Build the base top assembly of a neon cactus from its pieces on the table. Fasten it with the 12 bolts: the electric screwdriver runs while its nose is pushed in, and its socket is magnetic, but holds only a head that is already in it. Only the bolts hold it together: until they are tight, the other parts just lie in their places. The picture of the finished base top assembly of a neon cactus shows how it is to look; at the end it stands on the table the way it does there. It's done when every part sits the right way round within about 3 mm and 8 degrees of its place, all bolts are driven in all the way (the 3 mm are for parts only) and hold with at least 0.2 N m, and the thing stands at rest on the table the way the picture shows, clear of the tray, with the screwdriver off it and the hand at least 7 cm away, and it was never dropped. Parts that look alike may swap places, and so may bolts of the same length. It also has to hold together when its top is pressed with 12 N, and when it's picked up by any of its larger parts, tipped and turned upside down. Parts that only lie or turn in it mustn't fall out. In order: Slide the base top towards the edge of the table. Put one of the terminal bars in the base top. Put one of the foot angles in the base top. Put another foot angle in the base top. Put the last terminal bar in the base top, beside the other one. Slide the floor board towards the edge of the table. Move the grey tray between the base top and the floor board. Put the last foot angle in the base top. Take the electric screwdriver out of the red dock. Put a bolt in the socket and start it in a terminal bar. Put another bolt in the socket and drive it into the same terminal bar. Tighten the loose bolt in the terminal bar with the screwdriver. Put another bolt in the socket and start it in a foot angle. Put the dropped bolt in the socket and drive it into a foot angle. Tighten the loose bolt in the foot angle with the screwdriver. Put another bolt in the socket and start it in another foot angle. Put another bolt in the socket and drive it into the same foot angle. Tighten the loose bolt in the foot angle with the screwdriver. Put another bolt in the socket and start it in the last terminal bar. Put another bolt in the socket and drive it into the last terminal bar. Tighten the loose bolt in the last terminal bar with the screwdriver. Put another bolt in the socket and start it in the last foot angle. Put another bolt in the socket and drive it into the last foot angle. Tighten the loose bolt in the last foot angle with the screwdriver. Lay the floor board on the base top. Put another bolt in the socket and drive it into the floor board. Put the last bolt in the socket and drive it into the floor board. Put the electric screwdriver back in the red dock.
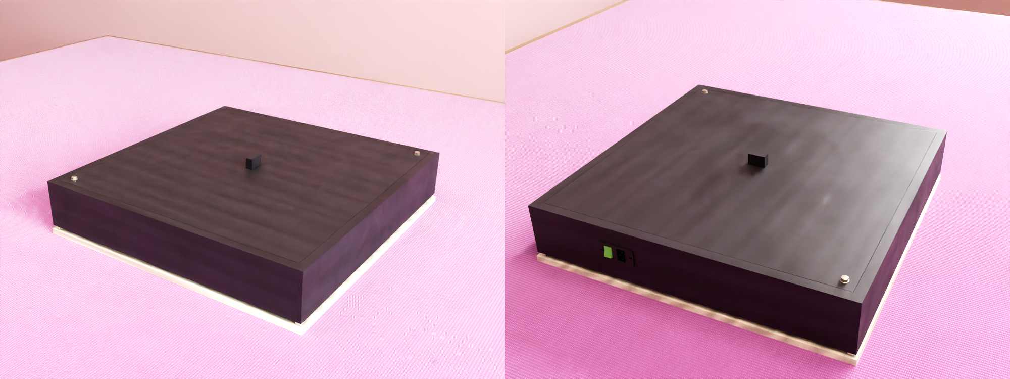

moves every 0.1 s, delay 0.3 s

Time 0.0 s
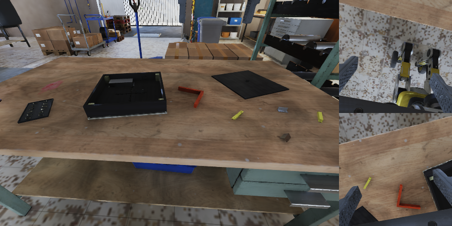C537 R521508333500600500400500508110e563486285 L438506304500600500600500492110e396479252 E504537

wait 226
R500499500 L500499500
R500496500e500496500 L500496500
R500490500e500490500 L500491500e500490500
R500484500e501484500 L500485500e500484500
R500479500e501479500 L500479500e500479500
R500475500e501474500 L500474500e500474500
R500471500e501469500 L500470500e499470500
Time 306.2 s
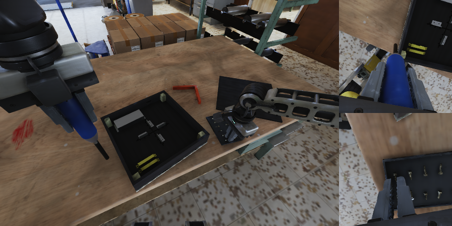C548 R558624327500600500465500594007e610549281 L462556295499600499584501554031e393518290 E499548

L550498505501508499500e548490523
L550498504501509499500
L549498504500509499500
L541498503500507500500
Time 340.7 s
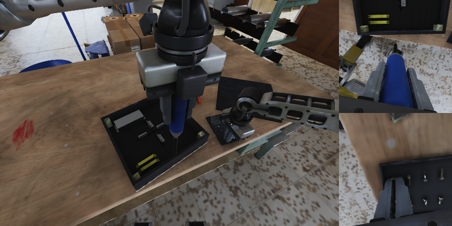C548 R557628328501600501465500594003e608552282 L502556298500600500594500533031e432513307 E499548

hold
hold
hold
hold
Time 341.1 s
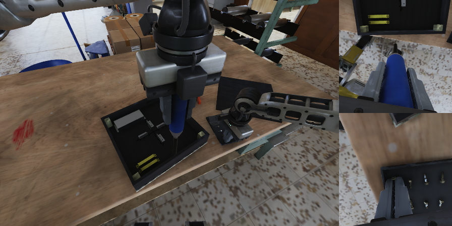C548 R556628328501600501466500594002e608552282 L502556298500600500594500533031e432513307 E499548

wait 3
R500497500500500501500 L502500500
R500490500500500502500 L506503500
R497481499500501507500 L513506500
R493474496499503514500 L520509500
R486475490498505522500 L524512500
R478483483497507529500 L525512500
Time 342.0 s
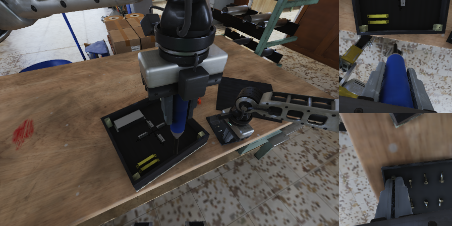C548 R556624327496600500466498594002e610550280 L505558298500600499594500533031e435513307 E499548

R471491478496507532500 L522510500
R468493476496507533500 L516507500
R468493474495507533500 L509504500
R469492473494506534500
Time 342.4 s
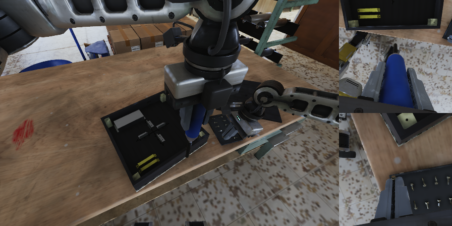C548 R549617322464593499475491597002e617549270 L514562298499600499594501533031e444515308 E499548

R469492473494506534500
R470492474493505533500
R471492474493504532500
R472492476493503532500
